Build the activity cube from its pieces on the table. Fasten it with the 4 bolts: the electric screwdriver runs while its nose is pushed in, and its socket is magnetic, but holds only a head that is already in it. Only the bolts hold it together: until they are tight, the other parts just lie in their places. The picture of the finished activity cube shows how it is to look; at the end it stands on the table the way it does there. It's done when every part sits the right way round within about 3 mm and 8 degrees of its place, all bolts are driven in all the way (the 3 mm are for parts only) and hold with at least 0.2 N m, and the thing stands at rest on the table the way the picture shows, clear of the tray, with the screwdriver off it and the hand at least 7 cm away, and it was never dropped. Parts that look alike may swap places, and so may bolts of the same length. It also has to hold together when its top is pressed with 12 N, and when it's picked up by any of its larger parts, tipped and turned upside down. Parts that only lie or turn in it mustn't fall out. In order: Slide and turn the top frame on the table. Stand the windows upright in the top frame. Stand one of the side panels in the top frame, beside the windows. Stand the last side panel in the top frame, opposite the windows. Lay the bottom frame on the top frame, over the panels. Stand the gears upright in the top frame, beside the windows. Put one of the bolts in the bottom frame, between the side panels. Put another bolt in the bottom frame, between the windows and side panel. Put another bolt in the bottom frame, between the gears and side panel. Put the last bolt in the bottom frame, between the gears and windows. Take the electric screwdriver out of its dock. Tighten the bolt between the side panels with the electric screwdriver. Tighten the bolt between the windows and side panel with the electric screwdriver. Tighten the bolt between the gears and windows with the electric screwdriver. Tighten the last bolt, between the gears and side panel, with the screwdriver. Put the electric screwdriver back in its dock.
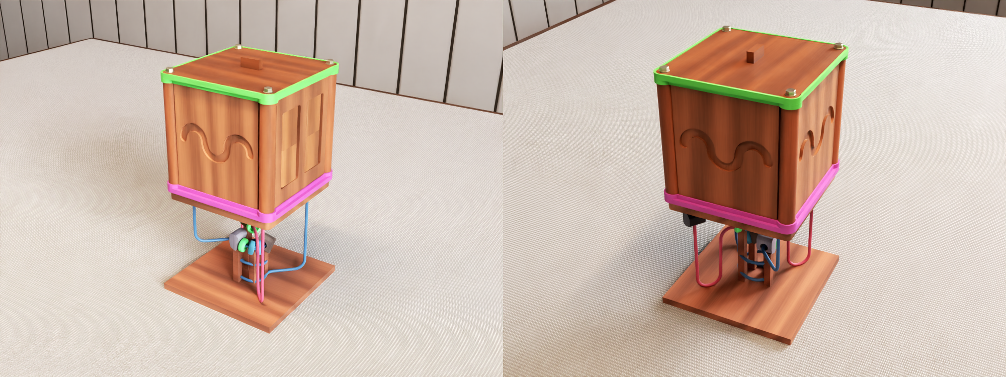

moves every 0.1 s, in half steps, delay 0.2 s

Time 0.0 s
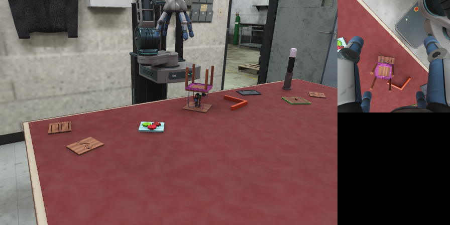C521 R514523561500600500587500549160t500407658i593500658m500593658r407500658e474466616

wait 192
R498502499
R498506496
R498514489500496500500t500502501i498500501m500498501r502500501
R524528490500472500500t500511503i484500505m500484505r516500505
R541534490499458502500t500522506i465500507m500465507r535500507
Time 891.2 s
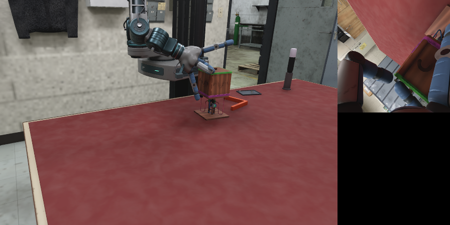C521 R554554502589546499502500600011t500485627i624500638m500515627r376500638e475476540

hold
R499498502
R499496502
R500492500499500502500
R500488500500500503500
R502486501500500510500
R500486500501500520500
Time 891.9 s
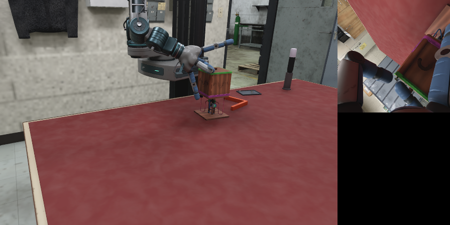C521 R554553502589546499502500600012t500484627i624500638m500516627r376500638e474476541

R502486501501498530500
R502486501500498539500
R503486500498498540500
R503484500500500542500
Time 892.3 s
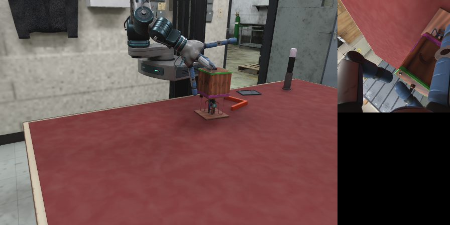C521 R554550502582557499501499600012t500484627i624500638m500516627r376500638e477470546

R503488500499500536500
R503490500499498526500
R502494501500498517500
hold
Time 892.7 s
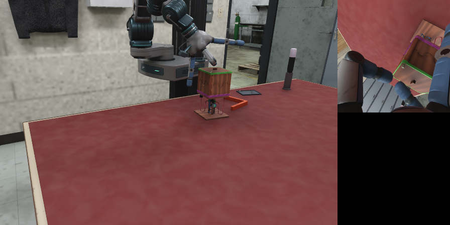C521 R554548502563578499501500600012t500484627i624500638m500516627r376500638e483463554

hold
R500500500
hold
hold
hold
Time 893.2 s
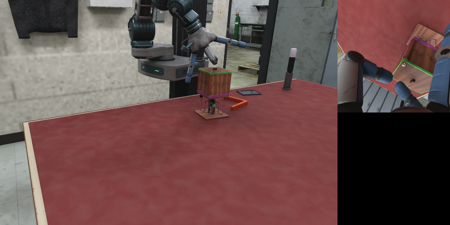C521 R554547502557582500500500600012t500484627i624500638m500516627r376500638e485462555

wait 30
R500494500
R500482500
R500462500
R500436500
R500414500
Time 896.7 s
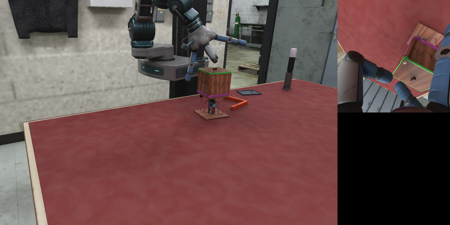C521 R554545502557582500500500600012t500484627i624500638m500516627r376500638e485462555

R500402500
R502398501
R500402500
R500418500
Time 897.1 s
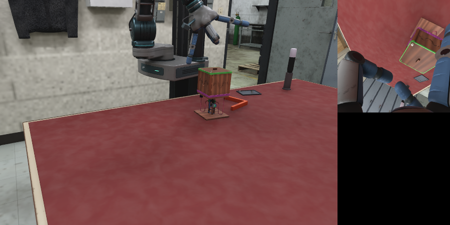C521 R554526502557582500501500600012t500484627i624500638m500516627r376500638e484459559

R500442500
R501466498
hold
R500498500
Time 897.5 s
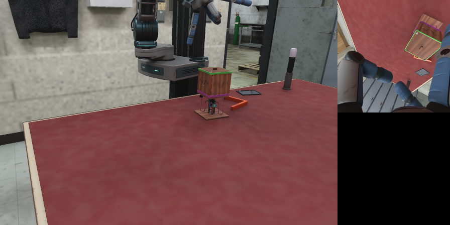C521 R554511502557582499501500600012t500484627i624500638m500516627r376500638e485458558

hold
hold
hold
R503500502 B494500506
R515500506500498500500 B483500517
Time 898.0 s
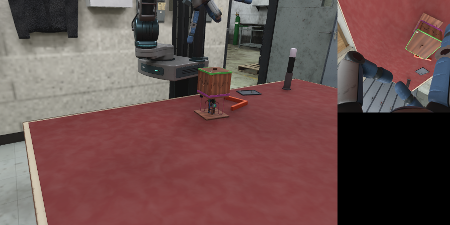C521 R554509502557582500501499600012t500484627i624500638m500516627r376500638e485459557

R536498515500494500500 B472499529
R548498519499490502500 B462499541
R545500519499490502500 B453498549
R538500519500492500500 B446497555
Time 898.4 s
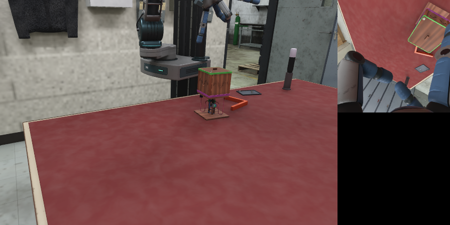C521 R568509511557582504494499600012t500484627i624500638m500516627r376500638e496459560

R532498520500492500500 B440497560
R523498516 B437496561
R513498509498498499500 B437496562
R507500507 B439496560
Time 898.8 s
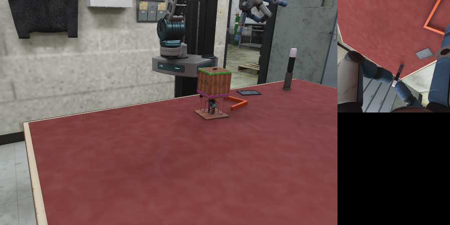C521 R611510545554582518470499595012t500484627i624500638m500516627r376500638e529460576

R496500499 B443497555
R489498492500502500500 B449497550
R483498483500504500500 B456498542
R479500478500506500500 B466499532
